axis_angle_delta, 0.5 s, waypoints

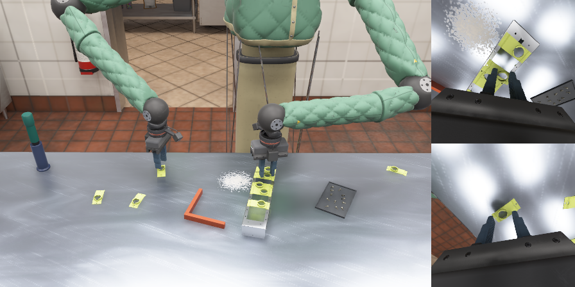R 497 -437 39, 1 0 -100, 96 -28 1, 38. L 606 -68 76, 0 -1 -100, -19 98 -1, 25. Base. Camera 1617 -223 877, -83 -1 -56, -1 100 0

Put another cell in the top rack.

right position: 0.0 0.1 -0.1; rotation: -0.73 -0.17 -0.66 0.1
left position: 0.0 -0.3 -0.6; rotation: 0.37 0.22 0.90 0.5; gripper: 1.9
base: 0.0 0.0 0.0
